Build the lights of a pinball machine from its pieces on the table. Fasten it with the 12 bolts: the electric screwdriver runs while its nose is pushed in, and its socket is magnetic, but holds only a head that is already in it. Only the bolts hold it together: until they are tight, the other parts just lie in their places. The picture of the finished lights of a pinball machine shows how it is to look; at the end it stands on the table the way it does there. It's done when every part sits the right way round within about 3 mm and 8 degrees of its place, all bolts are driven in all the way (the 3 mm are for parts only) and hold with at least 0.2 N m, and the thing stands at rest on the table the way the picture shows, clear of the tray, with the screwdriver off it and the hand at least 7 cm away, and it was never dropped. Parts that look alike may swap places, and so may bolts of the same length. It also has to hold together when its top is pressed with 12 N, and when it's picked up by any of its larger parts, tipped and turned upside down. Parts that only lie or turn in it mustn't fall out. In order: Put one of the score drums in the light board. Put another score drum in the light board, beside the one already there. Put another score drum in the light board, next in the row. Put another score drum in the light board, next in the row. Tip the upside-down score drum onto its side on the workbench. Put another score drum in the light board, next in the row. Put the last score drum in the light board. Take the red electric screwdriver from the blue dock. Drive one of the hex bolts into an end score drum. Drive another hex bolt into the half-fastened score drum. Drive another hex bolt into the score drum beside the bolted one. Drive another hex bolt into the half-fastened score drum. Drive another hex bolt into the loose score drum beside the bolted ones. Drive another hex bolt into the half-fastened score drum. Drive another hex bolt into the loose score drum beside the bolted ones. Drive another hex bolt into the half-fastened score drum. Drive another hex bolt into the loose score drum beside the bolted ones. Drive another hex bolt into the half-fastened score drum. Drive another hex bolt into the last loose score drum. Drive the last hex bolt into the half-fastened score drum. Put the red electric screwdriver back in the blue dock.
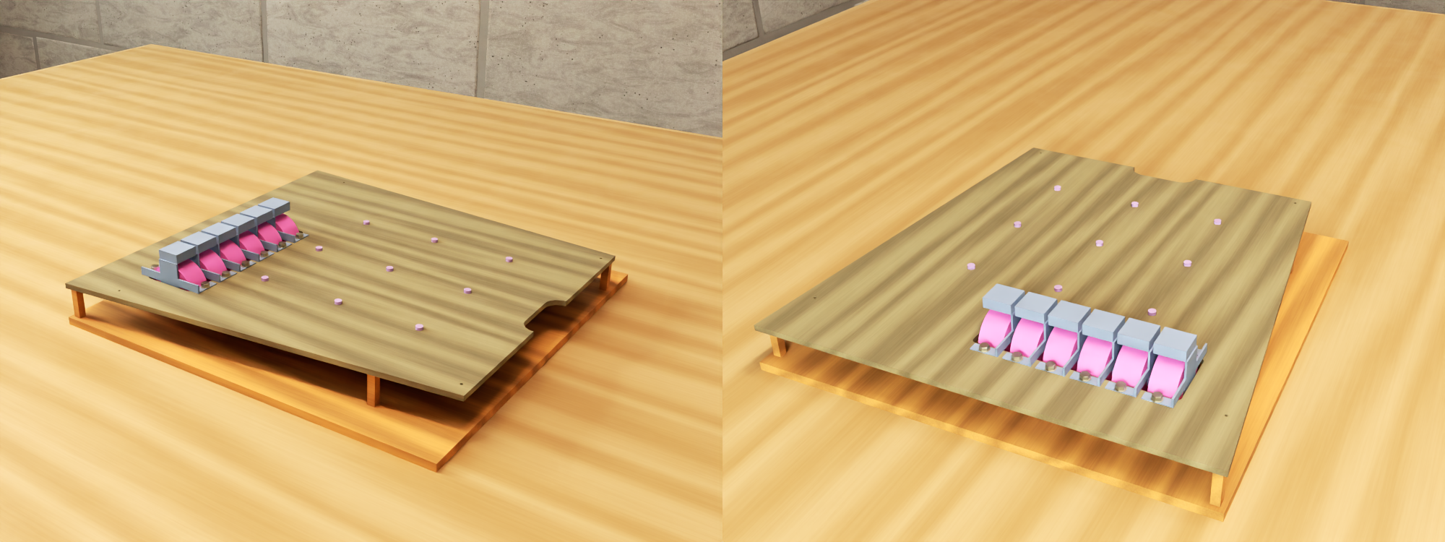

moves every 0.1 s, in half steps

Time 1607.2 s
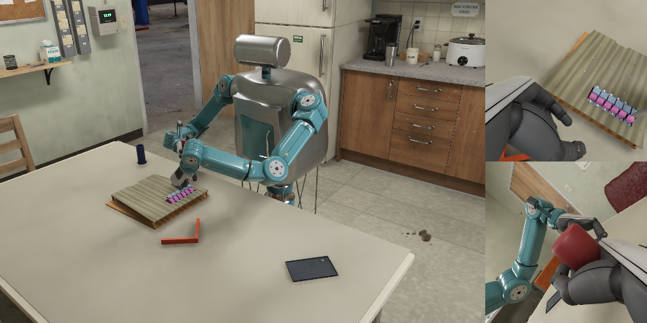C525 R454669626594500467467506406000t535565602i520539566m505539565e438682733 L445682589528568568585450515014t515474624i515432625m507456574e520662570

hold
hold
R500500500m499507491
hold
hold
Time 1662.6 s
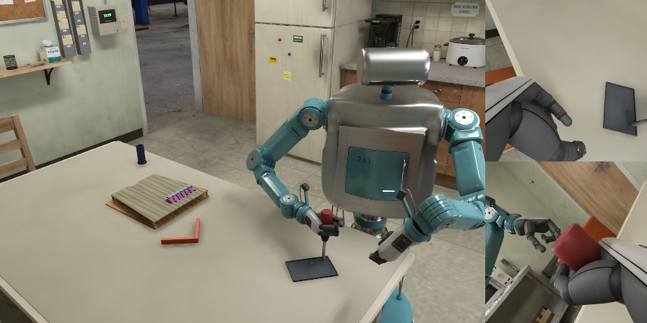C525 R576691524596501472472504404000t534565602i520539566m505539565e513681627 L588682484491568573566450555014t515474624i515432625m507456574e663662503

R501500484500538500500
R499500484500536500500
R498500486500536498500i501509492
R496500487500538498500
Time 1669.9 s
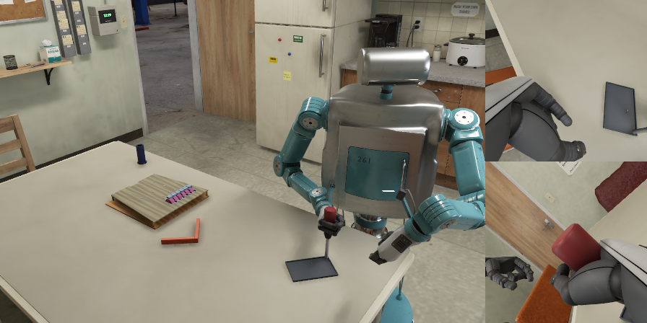C525 R575691519565500424424504435000t534565602i520539566m505539565e540691639 L588682484491568573566450555014t515474624i515432625m507456574e663662503

hold
R498500498
R497500496
R497500496m501507491
R498498498
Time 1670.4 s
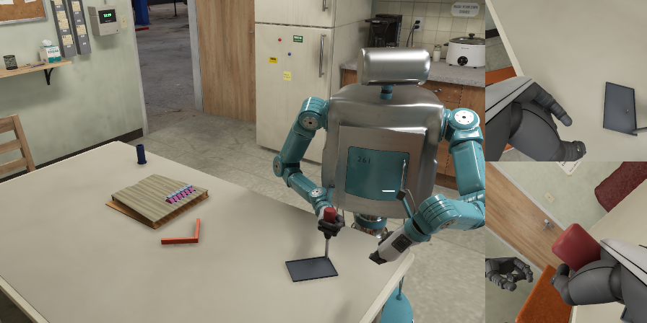C525 R575691519565500424424504435000t534565602i520539566m506539565e539691639 L588682484491568573566450555014t515474624i515432625m507456574e663662503

R500494498
R500488500
R500488500502500500500
R500492500m500508492
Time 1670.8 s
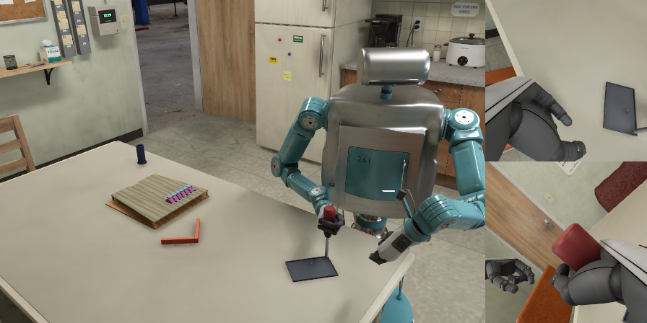C525 R575689519565500424424505435000t534565602i520539566m506539565e537691638 L588682484491568573566450555014t515474624i515432625m507456574e663662503

hold
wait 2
Ri501509491
Rm499508492
hold
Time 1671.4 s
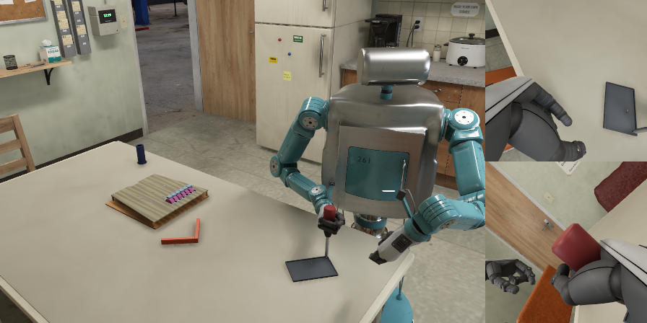C525 R575688519565500424424505435000t534565602i520539566m505539565e536691637 L588682484491568573566450555014t515474624i515432625m507456574e663662503

Re476496490
Ri501509492e449490476
Re435484464
Re434482458
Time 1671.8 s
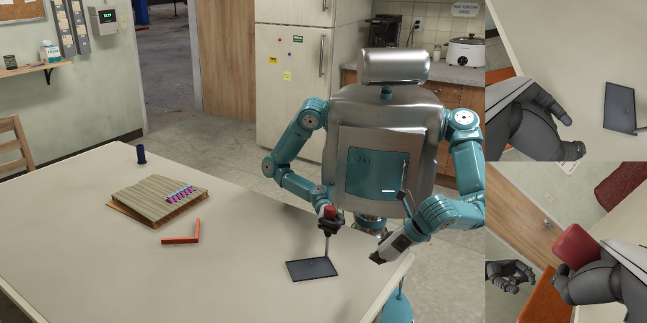C525 R575688519565500424424505435000t534565602i520539566m505539565e528689633 L588682484491568573566450555014t515474624i515432625m507456574e663662503

Re435478454
Re444478455
Rm501508492
Re486494488
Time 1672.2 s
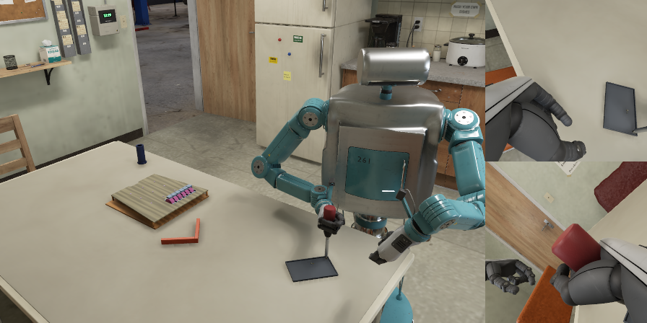C525 R575688519565500424424505435000t534565602i520539566m505539565e518685626 L588682484491568573566450555014t515474624i515432625m507456574e663662503

hold
hold
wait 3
Rm500508493
R503500504500490502500
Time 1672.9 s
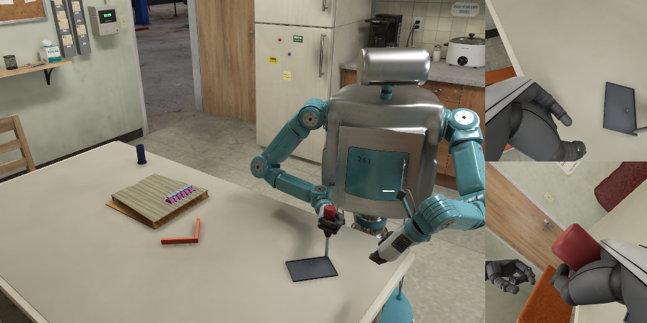C525 R575688519566500425425505434000t534565602i520539566m506539565e517685625 L588682484491568573566450555014t515474624i515432625m507456574e663662503

R503500508500478502500
R504500510502468502500
R504498513502462502500
R504498513500462500500m500508492
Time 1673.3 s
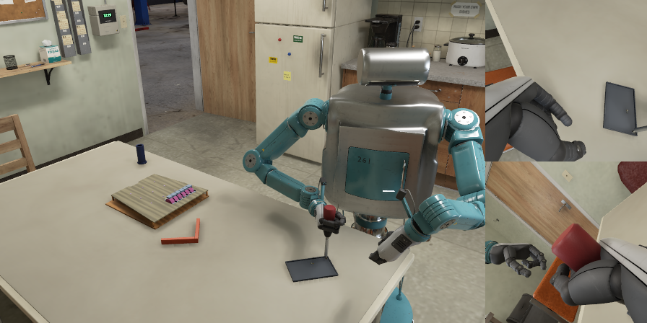C525 R577688522582501443443505418000t534565602i520539566m506539565e509679624 L588682484491568573566450555014t515474624i515432625m507456574e662662503

R504498511502462500500
R501498508506464497500e481482497
R494498501507470495500e465470475
R489500496513474492500
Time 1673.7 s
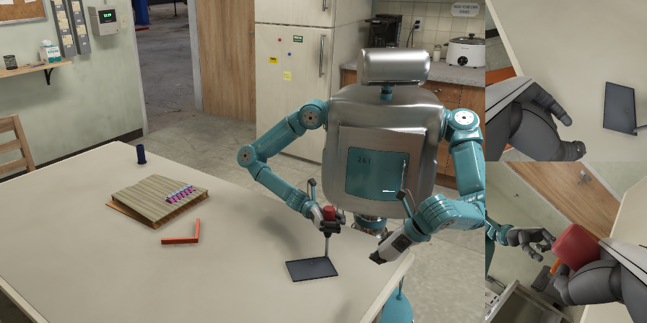C525 R578688523593499464464509407000t534565602i520539566m506539565e504674622 L588682484491568573566450555014t515474624i515432625m507456574e662662503

R483498485520478486500
R477498473525484482500
R472500466529492479500
R471502462531496479500
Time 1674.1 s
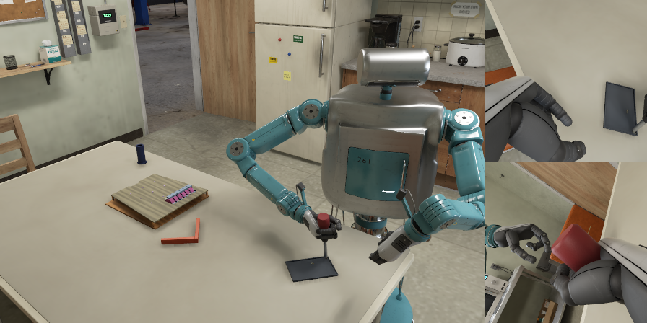C525 R573688518596491473477531408000t534565602i520539566m505539565e494662609 L588682484491568573566450555014t515474624i515432625m507456574e662662503

R473506462533500480500
R473510462533500480500
R474512464533500478500
R471514462531500479500
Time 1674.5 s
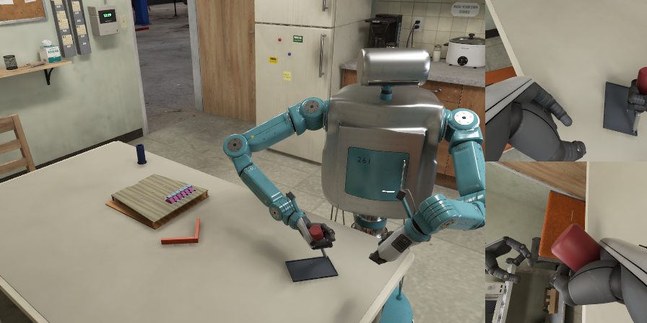C525 R567690510594482470484555418000t534565602i520539566m505539565e491654598 L588682484491568573566450555014t515474624i515432625m507456574e662662503

R474518464531500481500
R476520466533500480500
R478522465533500480500
R478524465533500480500
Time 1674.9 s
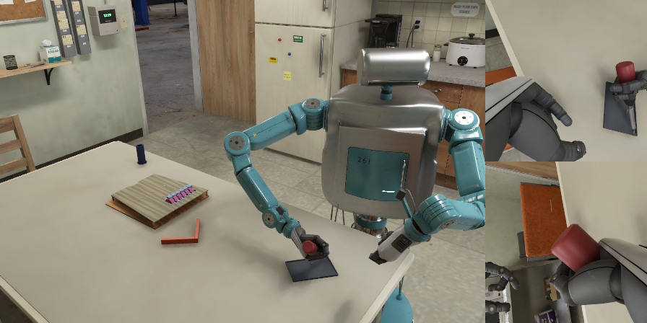C525 R562695503590474465495574433000t534565602i520539566m505539565e491647587 L588682484491568573566450555014t515474624i515432625m507456574e662662503

R480528467533502480500
R481530473529502481500
R487526482524500486500e517488459
R492520489517500491500i502509492e515488467
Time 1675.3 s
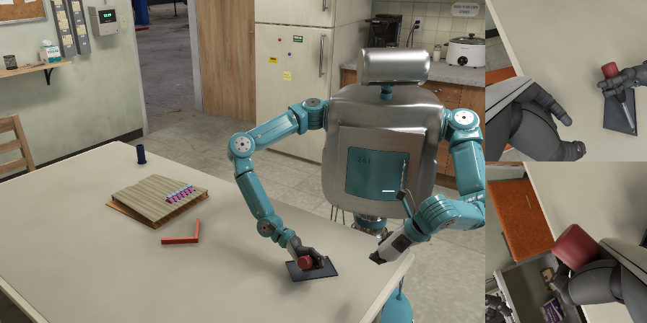C525 R558700497586470460506586449000t534565602i520539566m505539565e494643577 L588681484491568573566450555014t515474624i515432625m507456574e662662503

R497512496
Rm500507491
hold
hold
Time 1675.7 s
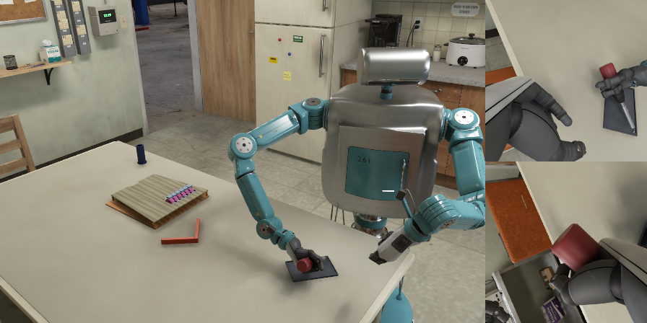C525 R558702497586470459507586450000t534565602i521539566m506539565e495643575 L588682484491568573566450555014t515474624i515432625m507456574e662662503

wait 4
Rm499508492
R500500500
Ri501509491
hold
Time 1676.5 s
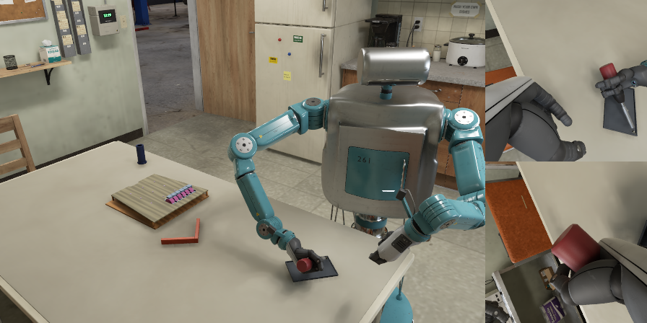C525 R558702497586470459507586450000t534565602i520539566m505539565e495643575 L588682484491568573566450555014t515474624i515432625m507456574e662662503

hold
Rm500508492
hold
Rm501508493
hold
Ri501509492
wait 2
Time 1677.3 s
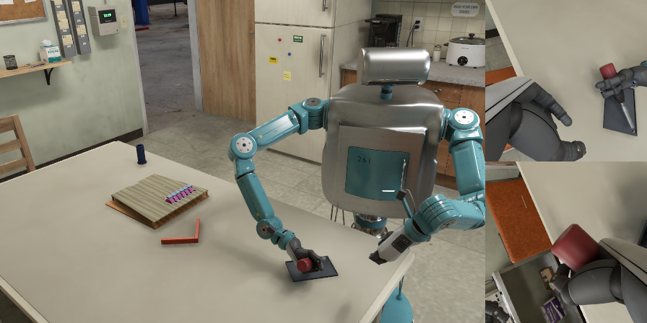C525 R558702497586470459507586450000t534565602i520539566m506539565e495643575 L588682484491568573566450555014t515474624i515432625m507456574e663662503

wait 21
Rm499508492
hold
hold
Rm500508492
Ri502509492
hold
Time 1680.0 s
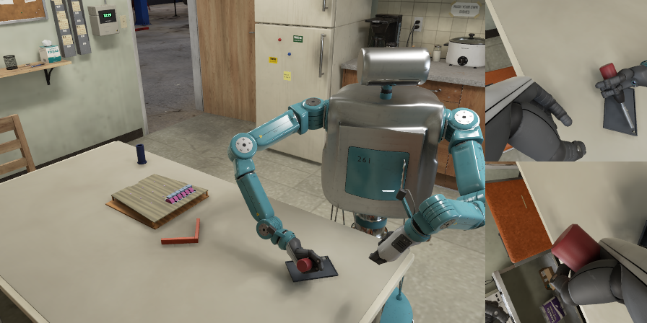C525 R558702497586470459507586450000t534565602i520539566m505539565e495643575 L588682484491568573566450555014t515474624i515432625m507456574e662662503

hold
Rm501508492
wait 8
Ri501509492
hold
Rm499508492
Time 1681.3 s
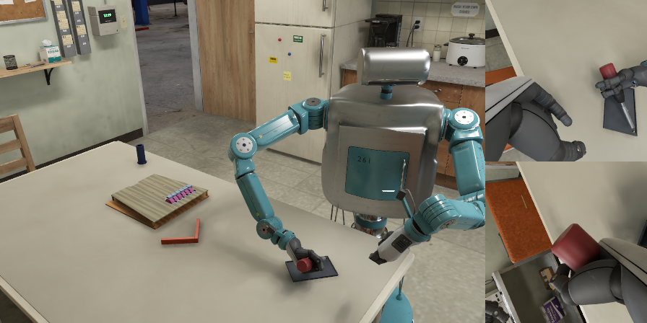C525 R558702497586470459507586450000t534565602i520539566m506539565e495643575 L588682484491568573566450555014t515474624i515432625m507456574e662662503

hold
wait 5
Rm501508492
hold
hold
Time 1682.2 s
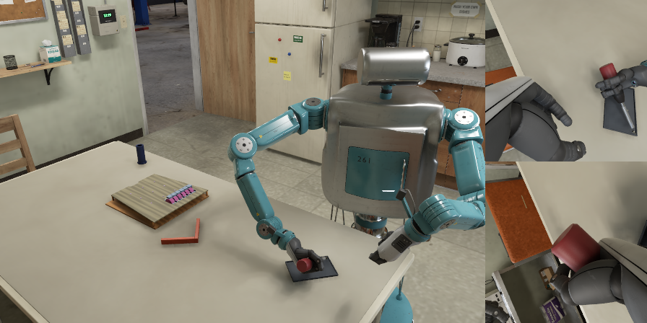C525 R558702497586470459507586450000t534565602i520539566m506539565e495643575 L588682484491568573566450555014t515474624i515432625m507456574e662662503

Ri501509491
R502500498502502502500
R503504495508506509500
R505508491513512518500
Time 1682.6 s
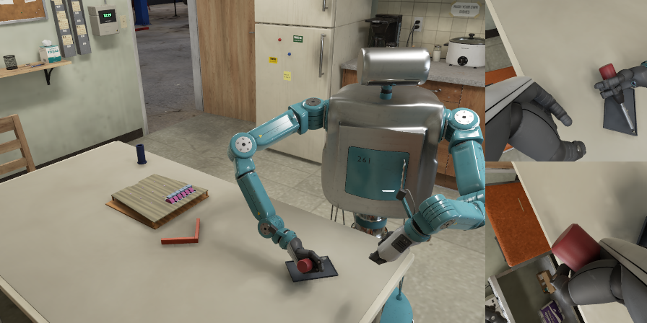C525 R558703496586475455502588453000t534565602i520539566m506539565e495643575 L588682484491568573566450555014t515474624i515432625m507456574e662662503

R504510489517514526500
R505512491519514527500m500508492
R505510493516514524500
R505508495513512518500e497556545
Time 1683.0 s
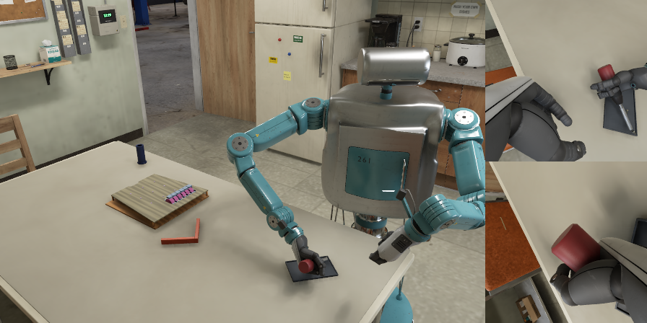C525 R559706494583495445482592465000t534565602i520539566m506539565e493646580 L588682484491568573566450555014t515474624i515432625m507456574e662662503

R500504498510508512500e500550538
R496500499
hold
Ri501509492
hold
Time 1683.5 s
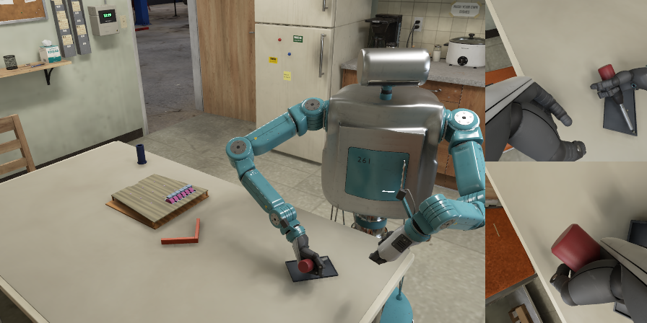C525 R559707494582500442478592468000t534565602i520539566m506539565e493652585 L588682484491568573566450555014t515474624i515432625m507456574e662662503

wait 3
Rm499508492
hold
hold
Rm500508492
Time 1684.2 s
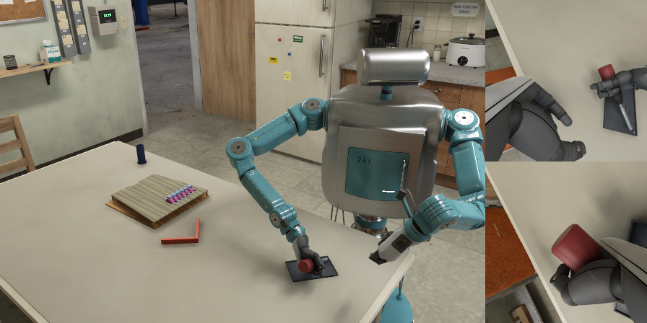C525 R559707494582500442478592468000t534565602i520539566m505539565e493652585 L588682484491568573566450555014t515474624i515432625m507456574e662662503

hold
Ri502509492
Rm501508492
hold
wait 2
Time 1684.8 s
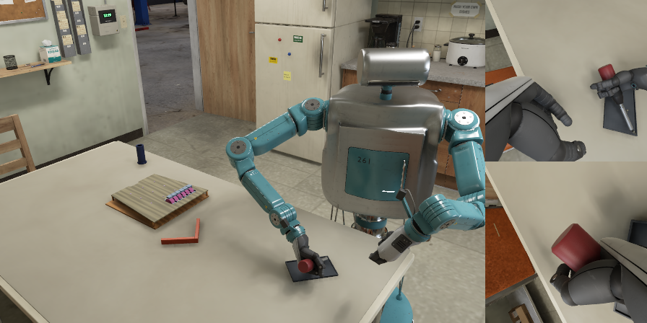C525 R559707494582499442478592468000t534565602i520539566m506539565e493652585 L588682484491568573566450555014t515474624i515432625m507456574e662662503

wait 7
Ri501509492
hold
hold
hold
hold
hold
R500502502
R500504502
R501506504502500502500
R503506504
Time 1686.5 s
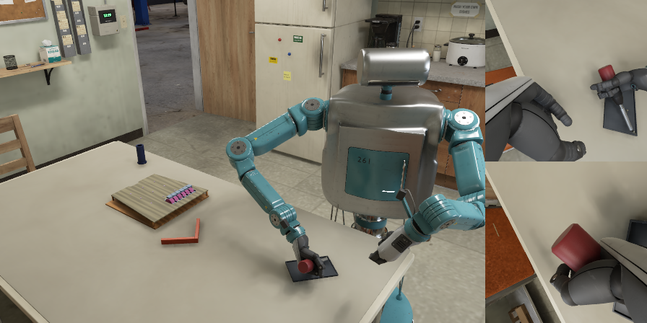C525 R559708494582500442478592468000t534565602i520539566m506539565e493652585 L588682484491568573566450555014t515474624i515432625m507456574e662662503

R503504504
Rm500508492
hold
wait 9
R500502500
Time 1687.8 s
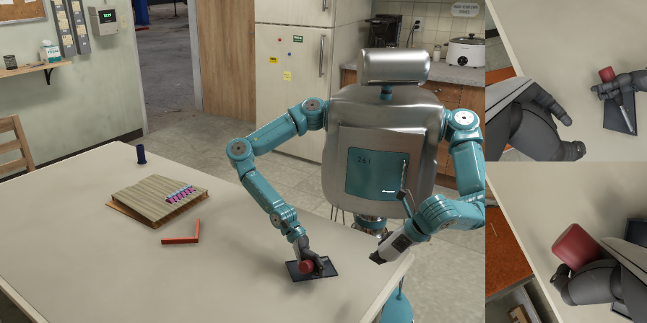C525 R559708495582500442478592469000t534565602i520539566m505539565e493653586 L588682484491568573566450555014t515474624i515432625m507456574e662662503

hold
R500502500
hold
hold
hold
hold
hold
hold
hold
Rm499508492
hold
hold
Rm500508492
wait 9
Rm501508492
hold
hold
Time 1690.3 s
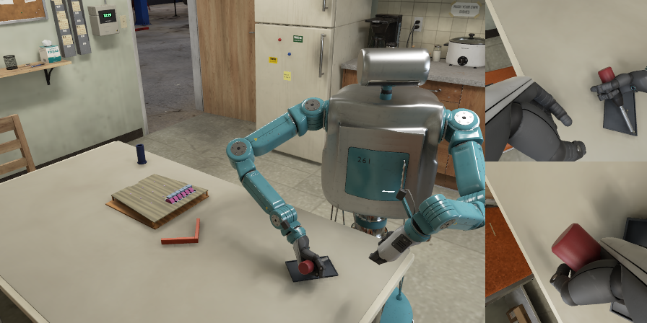C525 R559709495582500443478592469000t534565602i520539566m506539565e493653585 L588682484491568573566450555014t515474624i515432625m507456574e662662503

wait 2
R499498504
R501496506498498502500
R501496506e502510514
R503498504m499508493
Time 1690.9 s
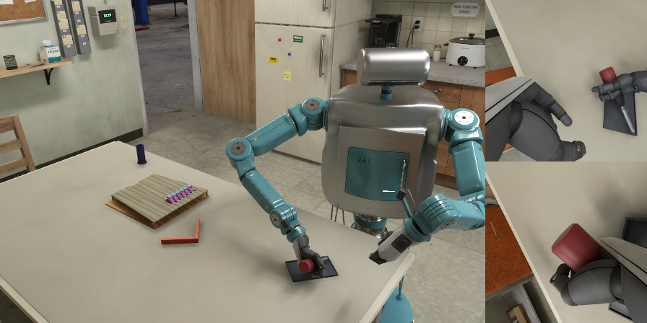C525 R559708496582500443477592468000t534565602i520539566m506539565e493654587 L588682484491568573566450555014t515474624i515432625m507456574e663662503

R503500506
hold
R500500502
R501500504m500508492
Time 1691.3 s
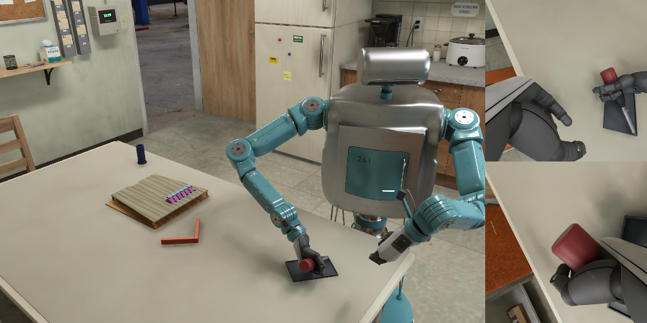C525 R560708496582501443477592468000t534565602i520539566m505539565e494655588 L588682484491568573566450555014t515474624i515432625m507456574e663662503

hold
R500500502i501509492
R500498502
hold
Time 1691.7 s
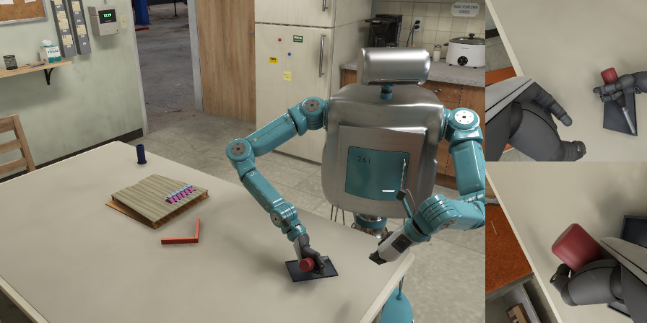C525 R560708496582501443477592468000t534565602i520539566m505539565e494655588 L588682484491568573566450555014t515474624i515432625m507456574e663662503

R498498502500502500500
hold
Rm501508492
R500500502
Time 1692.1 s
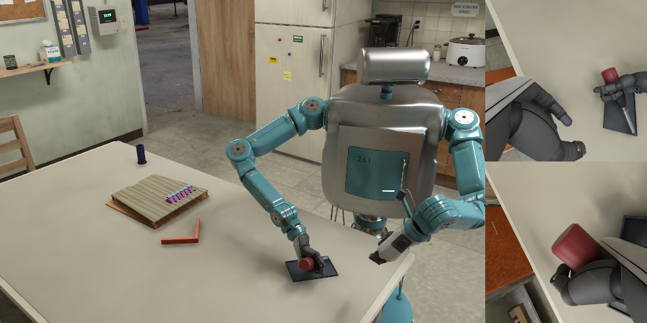C525 R560707497582500443477592468000t534565602i520539566m505539565e494655589 L588682484491568573566450555014t515474624i515432625m507456574e663662503

R500502502
R500504502
hold
R503502504
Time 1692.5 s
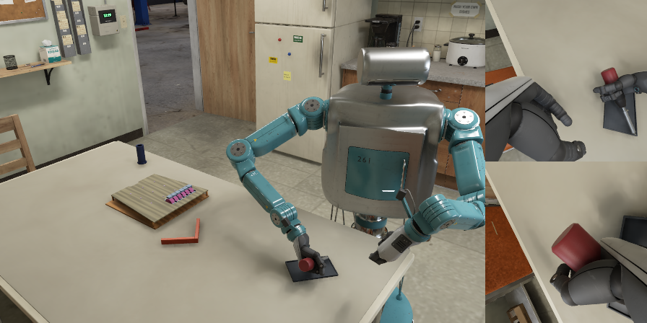C525 R560708496582500443477592468000t534565602i520539566m506539565e494655589 L588682484491568573566450555014t515474624i515432625m507456574e663662503

hold
hold
hold
Rm500508492
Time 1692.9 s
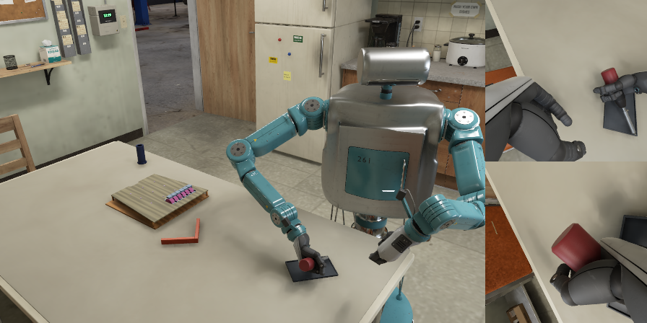C525 R560708497582500443477592467000t534565602i520539566m506539565e494655589 L588682484491568573566450555014t515474624i515432625m507456574e663662503

hold
hold
hold
Rm499508492
